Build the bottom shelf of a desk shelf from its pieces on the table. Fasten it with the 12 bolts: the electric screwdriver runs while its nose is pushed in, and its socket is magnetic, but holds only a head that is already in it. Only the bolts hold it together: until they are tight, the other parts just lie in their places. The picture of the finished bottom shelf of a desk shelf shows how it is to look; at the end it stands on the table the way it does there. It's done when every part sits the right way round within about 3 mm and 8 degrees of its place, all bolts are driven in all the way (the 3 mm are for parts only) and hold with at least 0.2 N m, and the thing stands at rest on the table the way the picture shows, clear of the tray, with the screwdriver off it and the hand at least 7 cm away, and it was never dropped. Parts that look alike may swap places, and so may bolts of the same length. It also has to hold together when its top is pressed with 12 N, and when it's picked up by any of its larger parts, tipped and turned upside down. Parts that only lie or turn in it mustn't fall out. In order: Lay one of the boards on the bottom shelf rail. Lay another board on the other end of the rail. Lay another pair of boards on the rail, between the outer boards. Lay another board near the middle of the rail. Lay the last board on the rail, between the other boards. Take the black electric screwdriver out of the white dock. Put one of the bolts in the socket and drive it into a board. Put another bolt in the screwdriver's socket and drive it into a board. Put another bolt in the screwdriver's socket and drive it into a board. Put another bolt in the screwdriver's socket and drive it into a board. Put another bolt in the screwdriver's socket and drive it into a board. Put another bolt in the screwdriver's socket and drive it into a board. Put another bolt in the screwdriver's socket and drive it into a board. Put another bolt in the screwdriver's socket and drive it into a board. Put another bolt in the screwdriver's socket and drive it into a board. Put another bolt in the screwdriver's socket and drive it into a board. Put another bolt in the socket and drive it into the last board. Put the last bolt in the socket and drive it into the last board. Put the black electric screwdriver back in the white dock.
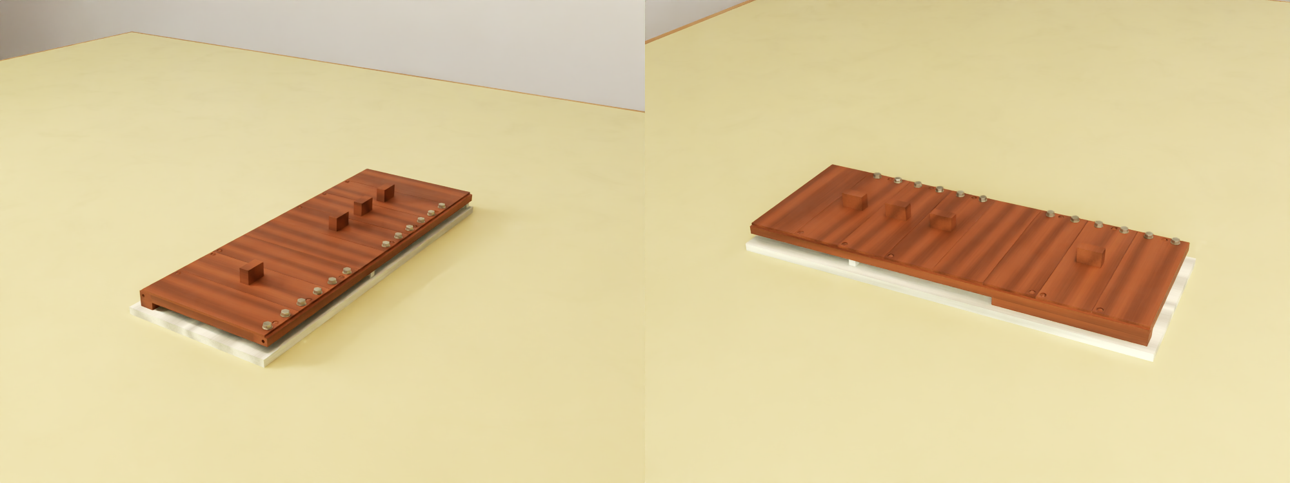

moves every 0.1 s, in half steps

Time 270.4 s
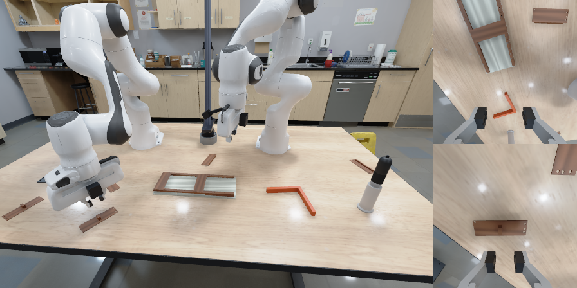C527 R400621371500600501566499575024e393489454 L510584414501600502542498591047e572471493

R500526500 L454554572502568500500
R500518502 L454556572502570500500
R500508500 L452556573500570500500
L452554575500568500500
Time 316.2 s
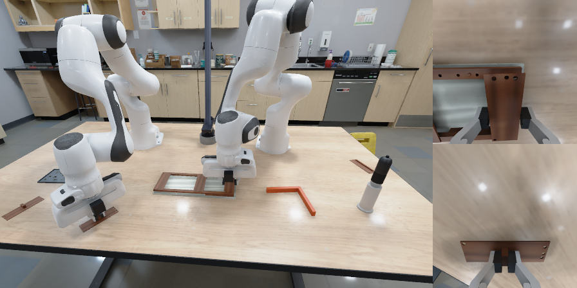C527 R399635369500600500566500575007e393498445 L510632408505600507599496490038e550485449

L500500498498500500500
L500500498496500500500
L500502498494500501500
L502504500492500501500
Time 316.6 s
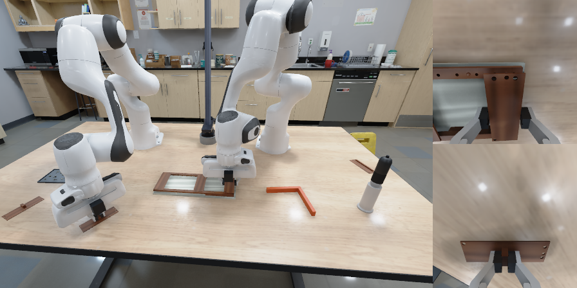C527 R399635369500600500566500575007e393498445 L510632408504600504599496490038e550486449

L500504500492500501500
L500502500494500501500
L500502500496500500500
hold
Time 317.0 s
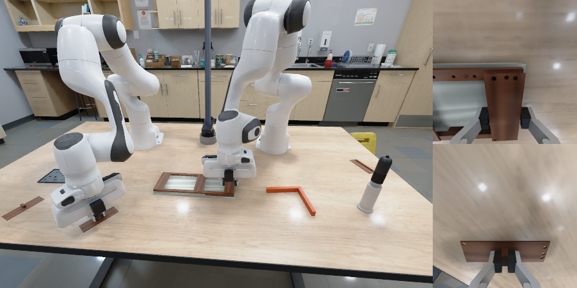C527 R399635369500600500566500575007e393498445 L510632408504600500599496490038e548486450

L500504500
L500504500
L500504500
L500504500
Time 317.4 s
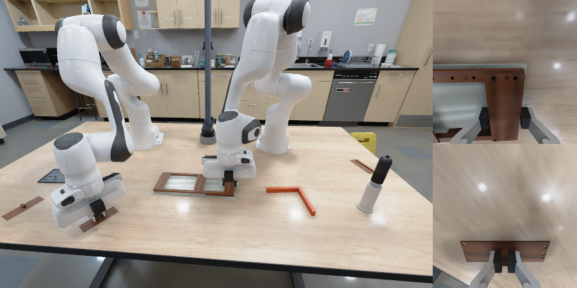C527 R399635369500600500566500575007e393498445 L510633408504600500599496490038e548486450

L500504500
hold
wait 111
R500496500 L500502500500500500514
R500490498 L500502500500500500508
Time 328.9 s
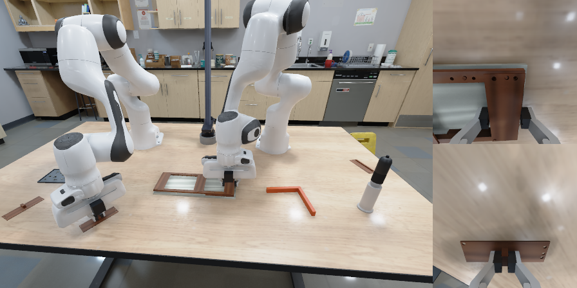C527 R399635369500600500566500575007e393498445 L510633408504600500599496490038e548486449

R500478498
R502464502
R509454507500496500500 L500496500
R520454518500492500500 L500488500
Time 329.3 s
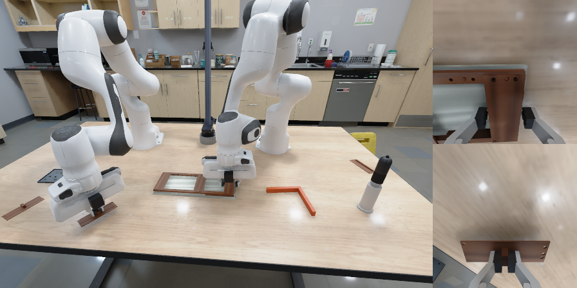C527 R399628370500600500565500576007e393493449 L510633408504600500599496490046e548486449

R535462531500488498500 L500476500500498500500
R556476545500482498500 L502462500500494500500
R569488558502478498500 L506450499500484500484
R578492565500474496500 L514448499500472500500
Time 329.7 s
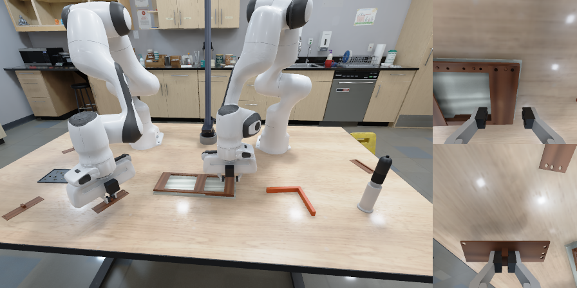C527 R410622379501600500555500583007e395487456 L511626408504600500600496496046e552482455

R580492567500474496500 L518448498500460502500
R582492569500474496500 L522452500502448502500
R582494567500474496500 L526454500502440500500
R578494567500474496500 L528456500500434500500
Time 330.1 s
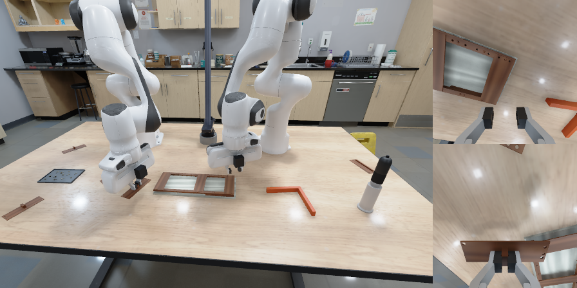C527 R427621393504600499538500593007e400483463 L515615408503600502595497532030e558476465

R580496567500472496500 L528454498500432500500
R578496567500474496500 L528454496500432500500
R574498562500476496500 L528452494500432500500
R563498553498478498500 L528452494500432500500
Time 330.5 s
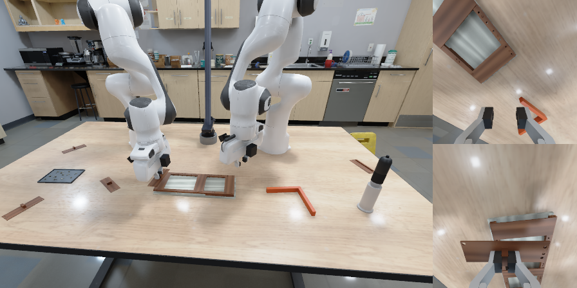C527 R444620407506600499520500598007e404480468 L521606407501600502567498574030e564473475

R550504538500484498500 L529452491500432500500
R532516525500490498500 L529452489500432500500
R517526515 L529452489500432500500
R507524505 L527452492500432498500
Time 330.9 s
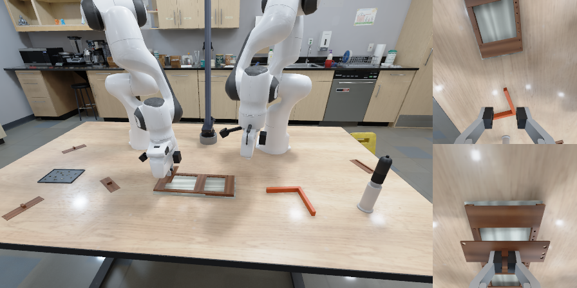C527 R451623413507600499511500599007e407482467 L527595405499600502521498598030e570471485

R502518500 L528454494500432498500
L528454494500432500500
R500502500 L530454495500432500500
R500498500500498500500 L530454495500432498500
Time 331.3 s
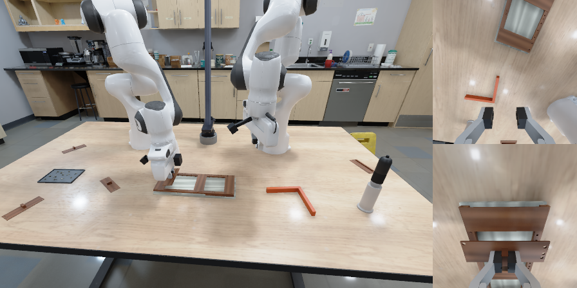C527 R452625413508600499511500599007e408483465 L533586403499600501470498595030e573471495

L532454497500434498500
R500500500500500500500 L532454501500432498500
L531454505500432498500
L531456505500432498500
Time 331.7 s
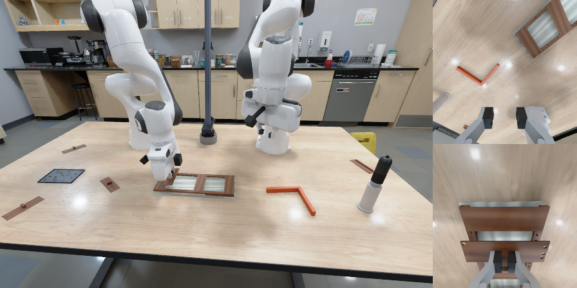C527 R452625413508600499511500599007e408483465 L540576403499600500427499568030e574472505

L533458505500434498500
L531460507500438498500
L525464510500444498500
L521472508500454500500
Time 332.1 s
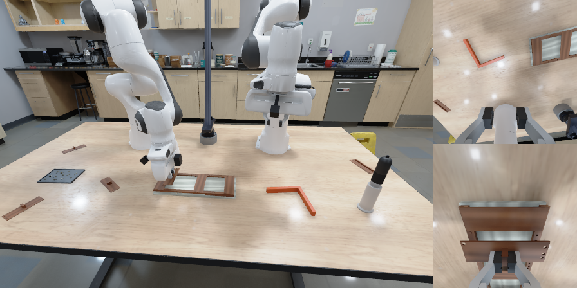C527 R452625413508600499511500599007e408483465 L546567405500600500404500528030e573475515

L516480505500466500500
L510488503502478500500
L506492501502488498500
hold
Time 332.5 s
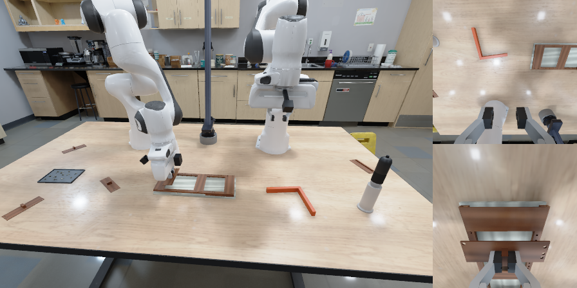C527 R452625413508600499511500599007e408483465 L549564406500600500400500509030e572476518

L500498500500500500500
hold
hold
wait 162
L502500500500500500492
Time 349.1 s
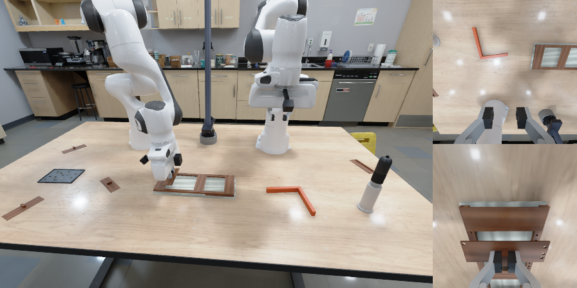C527 R452625413508600499511500599007e408483465 L549564406500600500400500509030e572476518

R500506500 L508502497
R502512500 L515506493
R502518500 L529514485500498500500
R504518500500500502500 L544522480500496500500
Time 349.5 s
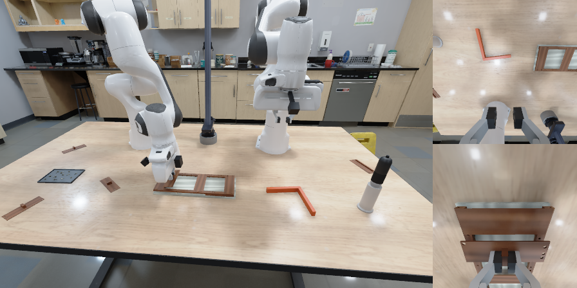C527 R452628413507600499511500599007e408484463 L554566404500600500400500508022e571476517

R502516500 L562528474500494500500
R502508500 L576534471498494500500
R498506498 L588538476498494500500
R500506500 L599540481500494500500
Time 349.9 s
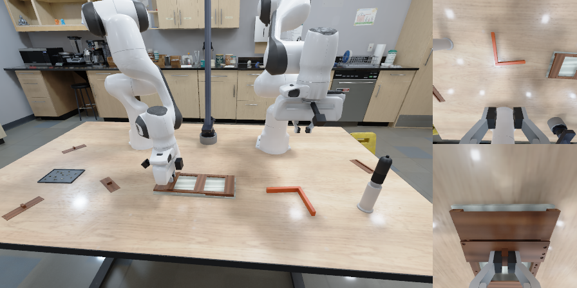C527 R452630413507600499511500599007e410486461 L570573398500600500400500504022e571473509

L605540489500494498500
R500500500500500502500 L608540498500492498500
R498502500500498504500 L605540511500492498500
R498502498500500504500 L602538519498492498500
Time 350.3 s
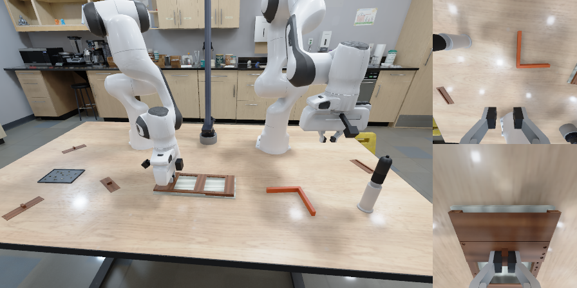C527 R452630413505600499510500599007e411486461 L593582399500600501400500499022e573472501

R498502498501500506500 L598536523498494498500
R500502500501500506500 L597536529500494500500
R500502500501500506500 L598538535500494500500
R500502500500500504500 L598538539500492498500
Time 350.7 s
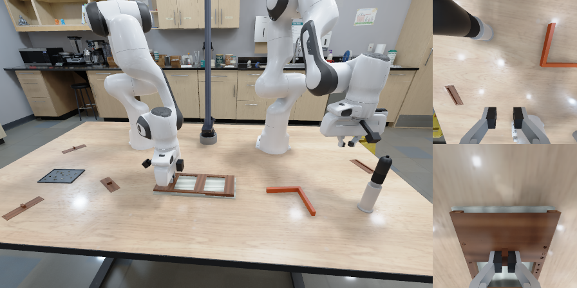C527 R452630413501600500510500599007e412486461 L614589405499600500400499495022e576471495

L594540546500492498500
L591542552500492498500
R500502500 L586544559500492498500
L580544563500494498500
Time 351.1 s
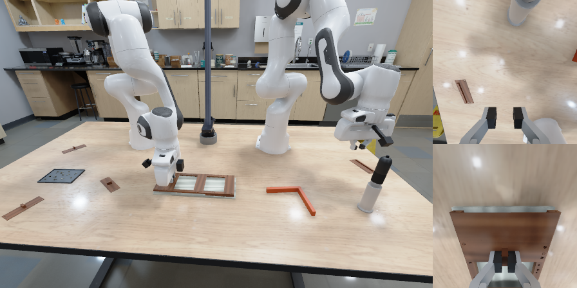C527 R452630413500600500510500599007e413486461 L632598416500600500401500489022e580471489

L580544565500494498500
L582546563500492498500
L584546559500492498500
L585544553500494500500
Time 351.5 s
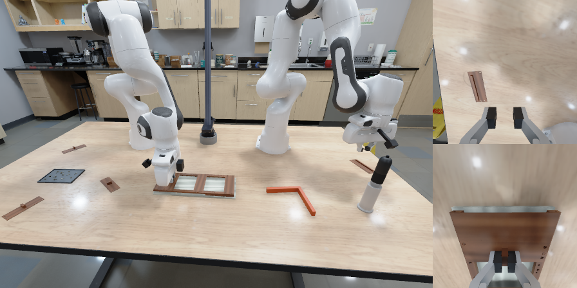C527 R452630413500600500510500599007e413486461 L650608429500600500401500485022e588472481

L586542545500494500500
L584540537502492498500
L571538528
L554536519500496498500
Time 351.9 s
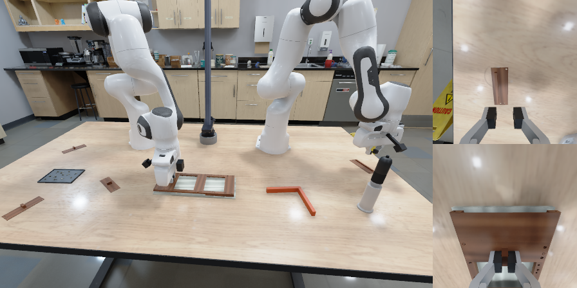C527 R452630413500600500510500599007e413486461 L666616436500600500402500481022e597477468

L533536511
L519536506500498498500
L506532501
L502524498
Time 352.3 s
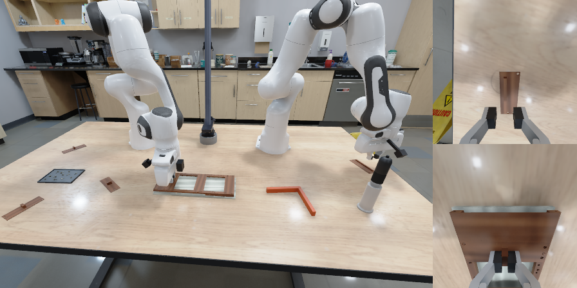C527 R452630413500600500510500599007e413486461 L669623437500600500402500480022e603482461

L502512498
hold
hold
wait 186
R500502502500500502515
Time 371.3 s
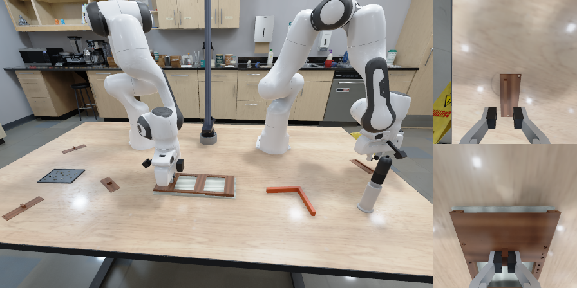C527 R452630413500600500510500599007e413486461 L669624437500600500402500480022e604483460

R500502502500500502509 L500504500
R500502500500500500500 L500510500
L500522498
L500532496
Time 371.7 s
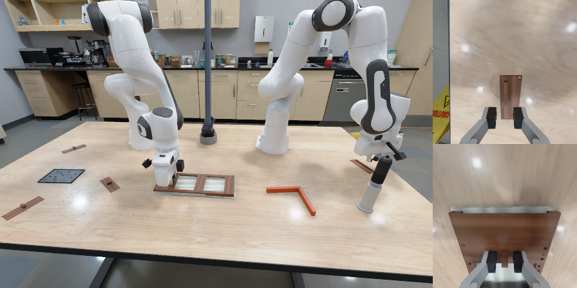C527 R452631413500600500511500599022e413486461 L669626437500600500402500480022e606484458

R500494500 L500534498
R498486500 L500530498
R496472500500504500504 L500524498
R492460501500508500508 L500522500
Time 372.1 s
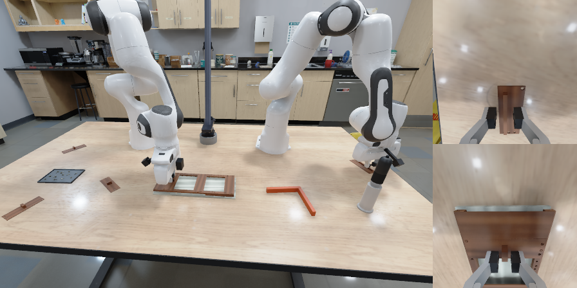C527 R451628413500600500511500599016e412484464 L669633437500600500402500480022e610488455

R482456500500520500500 L500516502
R464464499500534500500 L500510502500500500478
R446476501502548500500 L500504500
R436488502502560500500 L500502498
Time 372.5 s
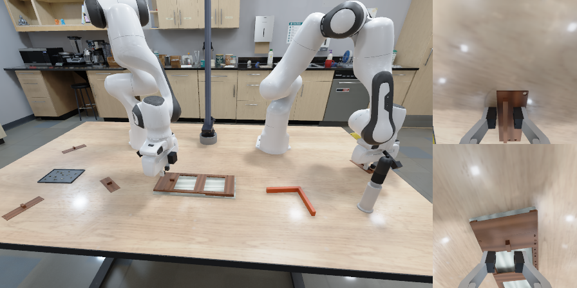C527 R444620413500600500534500594024e408479472 L669635437500600500402500480022e612490454

R432494500500566500500
R430496498500568500500
R427496496500568500500
R427496494500568502500
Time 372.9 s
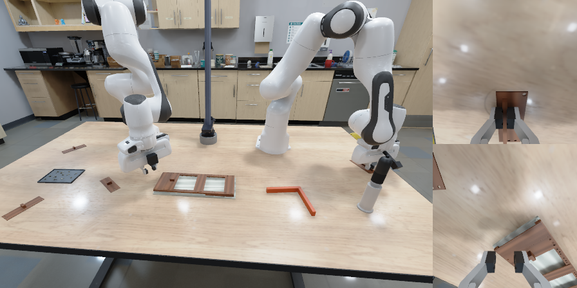C527 R429619413501600500575500566024e404477475 L669635437500600500402500480004e612490454

R427496494502570502500
R429496494502570500500
R429496494500568500500
R429494496500568502500
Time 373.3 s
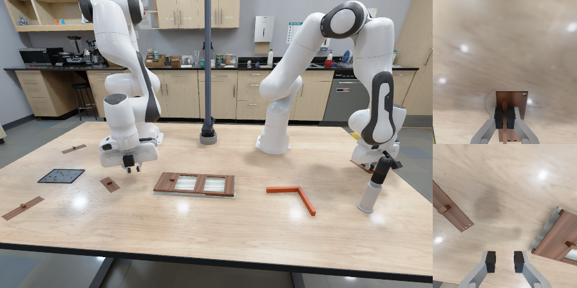C527 R414618412501600500598499519024e400476477 L669635437500600500402500480004e612490454

R428494500500568502500
R426494503500568500500
R426498507500568500500
R431498510500566500500
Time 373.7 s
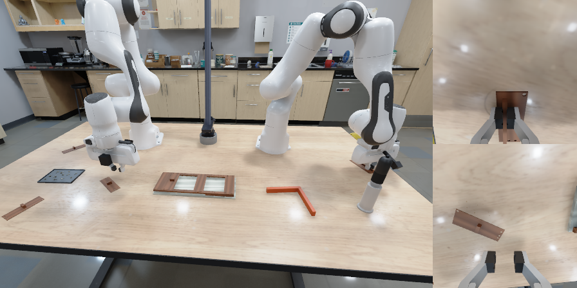C527 R399617413501600500595499468024e396475479 L669635437500600500402500480004e612490454

R441500511500556500500
R451504510500546500500
R465518509500534502500
R474530506500522502500
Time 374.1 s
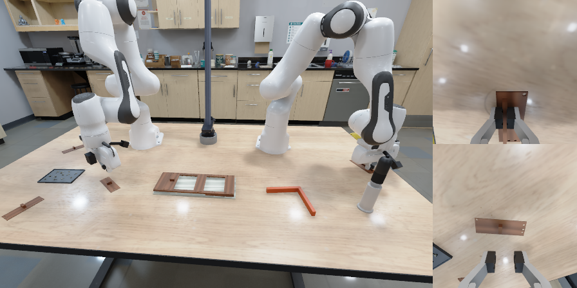C527 R388618415501600500577499436024e394475479 L669635437500600500402500480004e612490454

R488532503500510500500
R496526500500504500500
R500514500
R500506500
